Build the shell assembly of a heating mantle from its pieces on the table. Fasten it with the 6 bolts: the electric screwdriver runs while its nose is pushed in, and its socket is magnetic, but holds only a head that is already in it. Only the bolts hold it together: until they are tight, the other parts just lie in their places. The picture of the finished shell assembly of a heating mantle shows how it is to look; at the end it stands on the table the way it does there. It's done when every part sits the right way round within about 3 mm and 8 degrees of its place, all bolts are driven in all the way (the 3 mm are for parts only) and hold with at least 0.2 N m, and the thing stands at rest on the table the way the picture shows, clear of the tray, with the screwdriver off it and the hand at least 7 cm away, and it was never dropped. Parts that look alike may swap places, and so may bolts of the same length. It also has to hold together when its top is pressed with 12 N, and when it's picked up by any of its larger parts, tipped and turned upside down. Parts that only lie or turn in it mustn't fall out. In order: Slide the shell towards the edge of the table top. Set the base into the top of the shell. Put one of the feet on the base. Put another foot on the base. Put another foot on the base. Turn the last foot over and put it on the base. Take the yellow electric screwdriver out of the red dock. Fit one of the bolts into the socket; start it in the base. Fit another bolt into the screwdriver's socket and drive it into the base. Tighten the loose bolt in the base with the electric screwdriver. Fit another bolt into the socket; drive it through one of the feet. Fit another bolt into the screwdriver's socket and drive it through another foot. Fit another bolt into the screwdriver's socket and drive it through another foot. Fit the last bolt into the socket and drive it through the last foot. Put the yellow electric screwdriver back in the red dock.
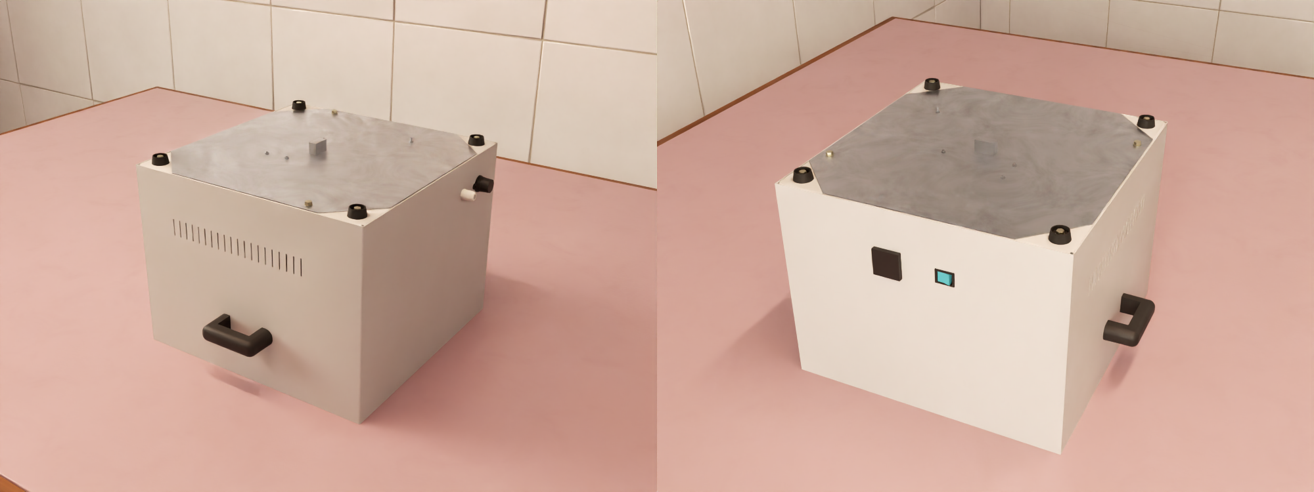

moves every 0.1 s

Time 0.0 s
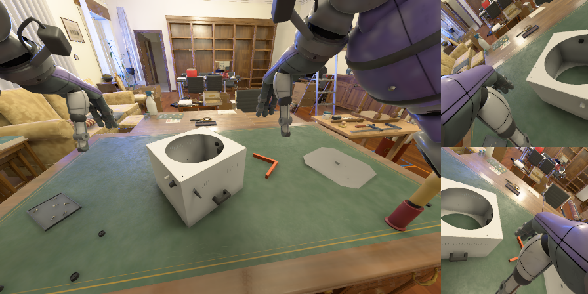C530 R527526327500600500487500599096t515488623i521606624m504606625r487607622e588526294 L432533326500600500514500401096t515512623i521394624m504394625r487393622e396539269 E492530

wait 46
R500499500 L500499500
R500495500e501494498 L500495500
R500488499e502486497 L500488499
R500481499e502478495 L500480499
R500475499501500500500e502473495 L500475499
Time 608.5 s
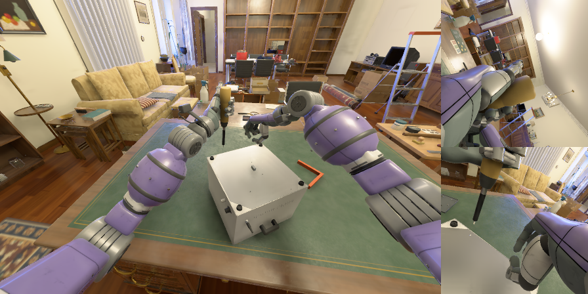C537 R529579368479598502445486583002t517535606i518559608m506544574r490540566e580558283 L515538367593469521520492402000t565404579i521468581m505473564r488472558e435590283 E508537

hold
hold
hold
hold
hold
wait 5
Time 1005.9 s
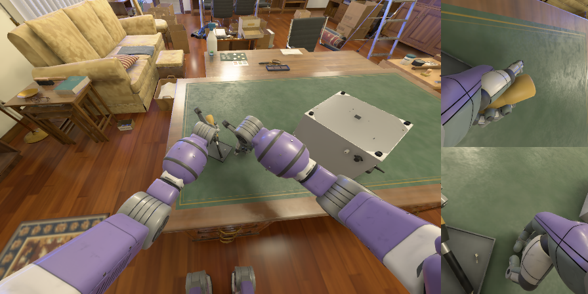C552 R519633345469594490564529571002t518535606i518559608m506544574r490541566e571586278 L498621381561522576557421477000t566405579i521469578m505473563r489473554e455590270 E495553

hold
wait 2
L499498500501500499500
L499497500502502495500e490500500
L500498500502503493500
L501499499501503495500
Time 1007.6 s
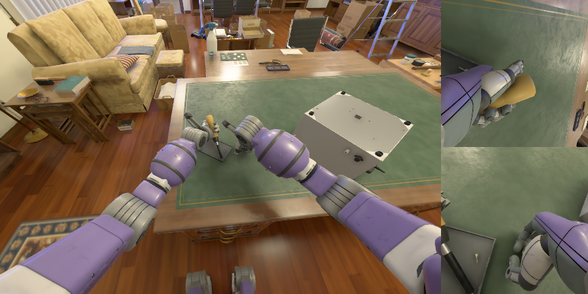C552 R519633345469594490564529571002t518535606i518559608m506544574r490541566e571586278 L499619380572502569535413467000t566405579i521469578m505473563r489473554e447591270 E495553

L500499499500500500500
hold
L500500500
hold
hold
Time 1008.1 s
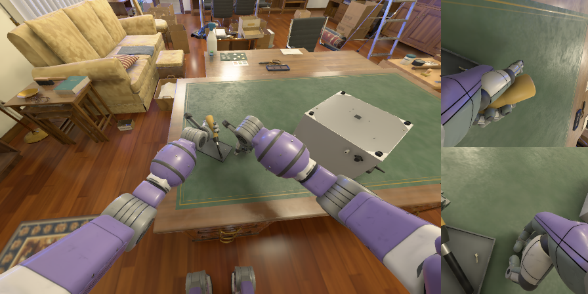C552 R519633345469594490564529571002t518535606i518559608m506544574r490541566e571586278 L499619380572502569535412467000t566405579i521469578m505473563r489473554e447591270 E495553

hold
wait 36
L500499501
L499499502
L499498504
L499497504
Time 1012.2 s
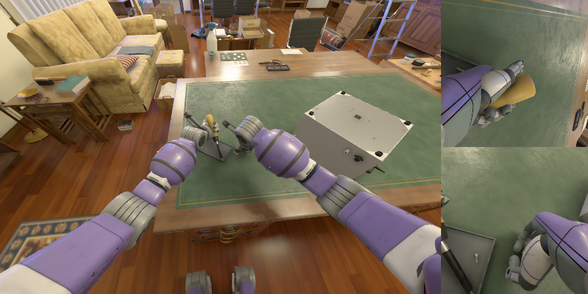C552 R519633345469594490564529571002t518535606i518559608m506544574r490541566e571586278 L499618381572502569535413466000t566405579i521469578m505473563r489473554e447591270 E495553

L498495505
L497494507
L496492509e497491510
L497492509
L498495506
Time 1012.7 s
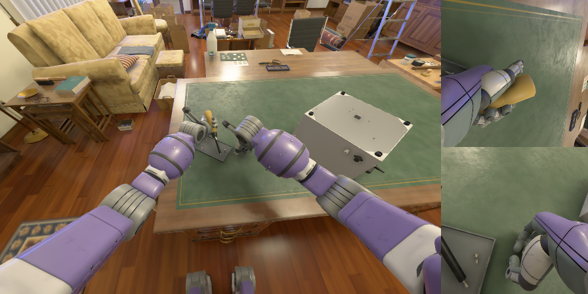C552 R519633345469594490564529571002t518535606i518559608m506544574r490541566e571586278 L498615385572502569535413466000t566405579i521469578m505473563r489473554e446588274 E495553

L499498502
hold
hold
hold
hold
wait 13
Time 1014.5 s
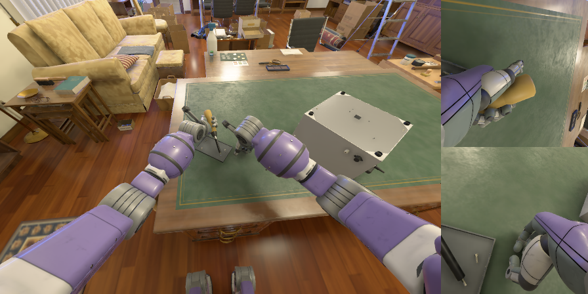C552 R519633345469594490564529571002t518535606i518559608m506544574r490541566e571586278 L498615385572502569535413466000t566405579i521469578m505473563r489473554e446587274 E495553

hold
hold
hold
hold
hold
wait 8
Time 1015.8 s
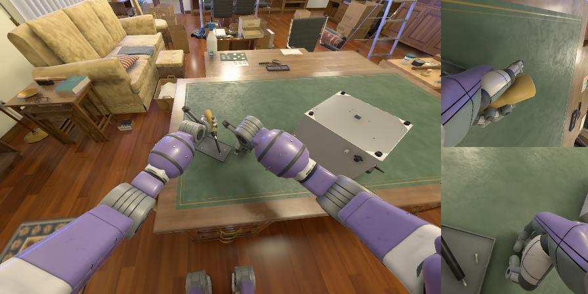C552 R519633345469594490564529571002t518535606i518559608m506544574r490541566e571586278 L498615385572502569535413466000t566405579i521469578m505473563r489473554e446587274 E495553

hold
hold
hold
hold
hold
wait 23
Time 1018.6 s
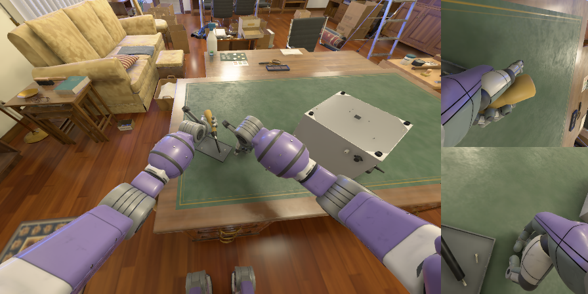C552 R519633345469594490564529571002t518535606i518559608m506544574r490541566e571586278 L498615385572502569535413466000t566405579i521469578m505473563r489473554e446587274 E495553

hold
hold
R503494501501496500500 L501493500501501500500
R508485501503492500500 L500484500503501501500
R511476503504487500500 L500474500506502502500
R510472505505484500500 L499468499508503502500
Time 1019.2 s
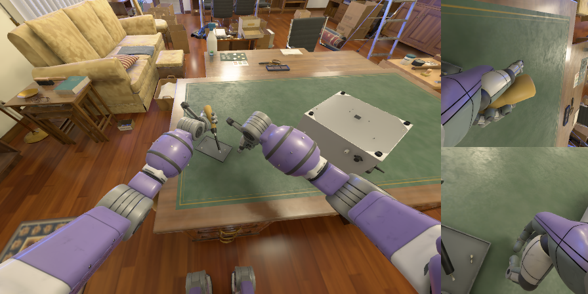C552 R522626346470595490553525581002t518535606i518559608m506544574r490541566e576584277 L498607385573498568535416460000t566405579i521469578m505473563r489473554e445588274 E495553

R506471510505482500500 L496464500510503502500e485499499
R502474514505482500500 L495462500512504502500
R498476517506482501500 L493462500513504502500
R496477518506482501500 L493460499514504502500
R495478518505482500500 L494460500514505502500
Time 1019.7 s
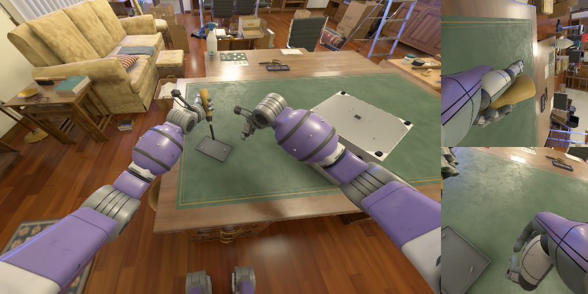C552 R522613354473596490524516596002t518535606i518559608m506544574r490541566e582577281 L495587385578486561534429439000t566405579i521469578m505473563r489473554e437587273 E495553

R493479519506481500500 L493459500514505502500e481490504
R492479519506481501500 L492461500514504502500
R493480519506482501500 L493463500514504503500
R492480520506482500500 L494464499514505503500
R491480520506482500500 L492465498514505502500
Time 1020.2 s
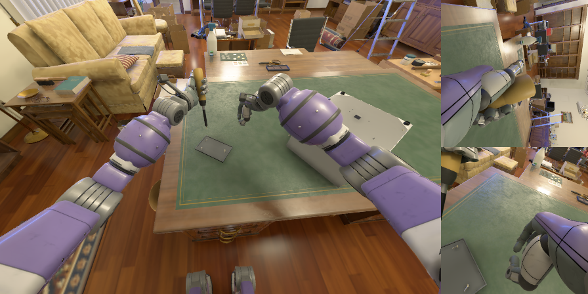C552 R518602365476597492490506599002t518535606i518559608m506544574r490541566e581571287 L492567384584475549531449420000t566405579i521469578m505473563r489473554e428582276 E495553

R489480520506482501500 L491469497514504502500
R488481519506482501500 L492471495515504503500
R485483519506482500500 L494473493515505503500
R483484519506482500500 L492475494514505502500
R479485518506482500500 L491476494514505502500
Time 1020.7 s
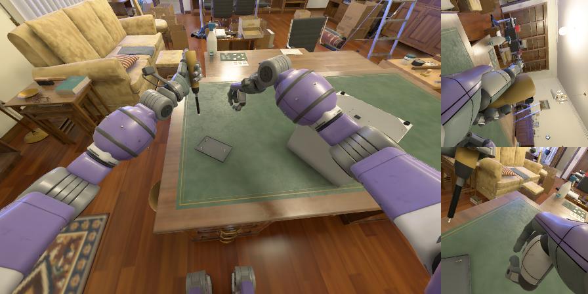C552 R511593375478597494457496590002t518535606i518559608m506544574r490541566e574564295 L487552381588466534526473407000t566405579i521469578m505473563r489473554e418574278 E495553

R476486518506481500500 L492477494515504503500
R474488517506482500500 L492479494514504503500
R472489517506482501500 L492479492514505503500e487482504
R473489516506484501500 L492480492513504502500
R478492513505487500500 L495485494510503502500
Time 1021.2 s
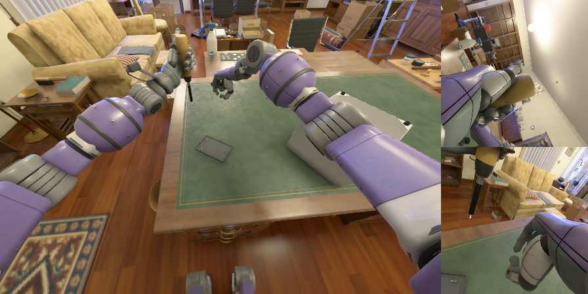C552 R497587384478598497432487572002t518535606i518559608m506544574r490541566e559556304 L484542377591463519520498402000t566405579i521469578m505473563r489473554e411566279 E495553

R487495508503491500500 L498491497506502502500
L500496500
hold
R500500500 L500499500500500500500
R500500500
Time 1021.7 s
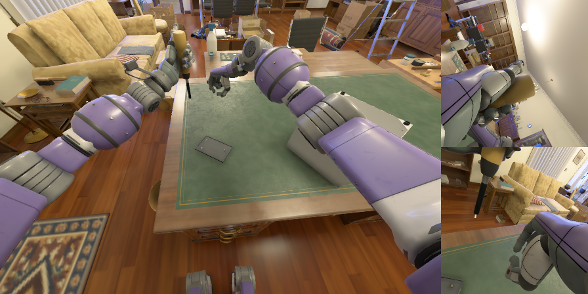C552 R495586386478598497428486568002t518535606i518559608m506544574r490541566e553552306 L483540376592463516518502402000t566405579i521469578m505473563r489473554e410564280 E495553

hold
hold
hold
hold
R500494500501500500500 L500493500e497491501
R500483500e492490497 L501483498501500501500e498479500
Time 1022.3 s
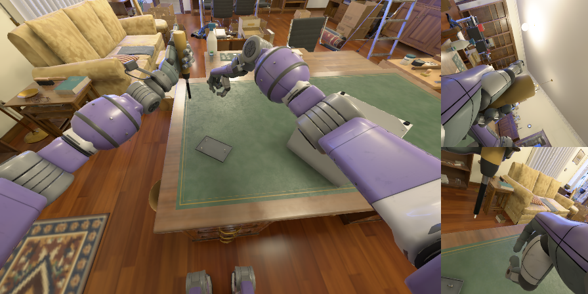C552 R495586386478598497428486568002t518535606i518559608m506544574r490541566e554552306 L483540376591463516518502402000t566405579i521469578m505473563r489473554e410563280 E495553

R500473500501500500500e485479494 L501472498e500468499
R499472500501500500500e481471493 L501471498501500501500e503464498
R500478500e482469492 L500478499e504466497
R500486499e483472493 L500486500e505473497
R500499499499500499500 L499498502498500500500
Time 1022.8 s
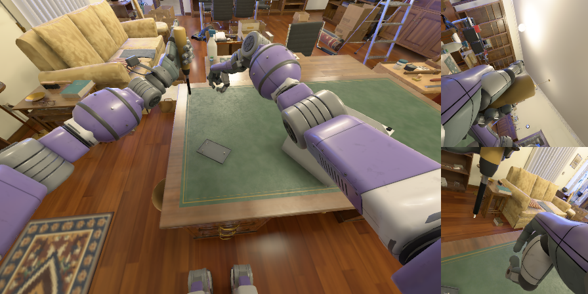C552 R495586392478598499428484567002t518535606i518559608m506544574r490541566e545551308 L483540382592463516518504402000t566405579i521469578m505473563r489473554e411560285 E495553

R500507499498500499500e491497498 L500505502
hold
hold
L500497499
hold
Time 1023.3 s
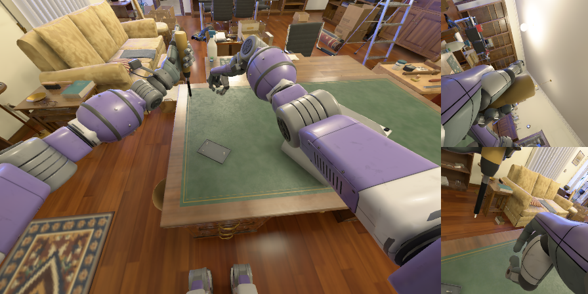C552 R495588392479598497428486568002t518535606i518559608m506544574r490541566e542551308 L482542382592463516518502402000t566405579i521469578m505473563r489473554e411560285 E495553

hold
hold
hold
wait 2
B500497500
B499493500
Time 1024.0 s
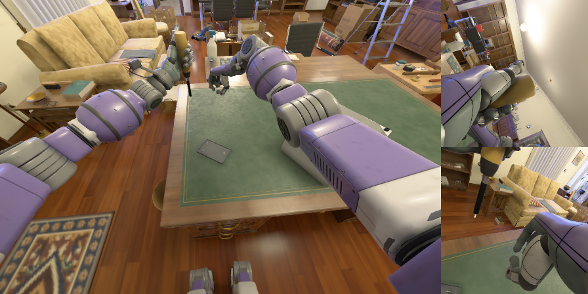C552 R495588392479598497428486568002t518535606i518559608m506544574r490541566e543551308 L482542382592463516518502402000t566405579i521469578m505473563r489473554e412560285 E495553

B499489500
B498485500
B498482500
B498478500
B497475500
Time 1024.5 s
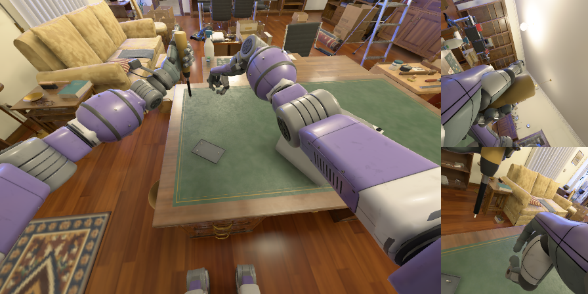C552 R495588392479598497428486568002t518535606i518559608m506544574r490541566e543551308 L482542382592463516518502402000t566405579i521469578m505473563r489473554e412560285 E495553

B497472500
R501500499 B497470500
B497466500
B496465500
B496462500
